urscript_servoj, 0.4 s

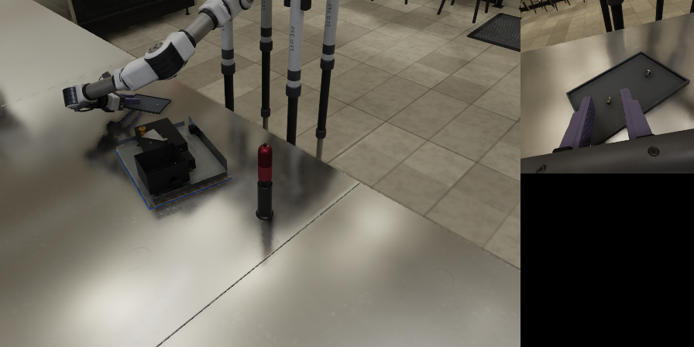R joints -5 75 112 71 43 101 124, 521 -274 31, -90 12 -42, 13 99 0, 32. Torso joints 669. Base. Camera 1401 910 856, -63 -44 -64, -58 82 0
servoj([-0.0825, 1.3025, 1.9487, 1.2469, 0.7494, 1.7572, 2.1621])
rq_move(181)
set_torso([0.669])
set_base([0.000, 0.000, 0.0000])

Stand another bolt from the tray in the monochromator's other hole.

servoj([-0.0127, 1.3125, 1.9693, 1.2173, 0.7723, 1.8130, 2.2293])
rq_move(227)
set_torso([0.670])
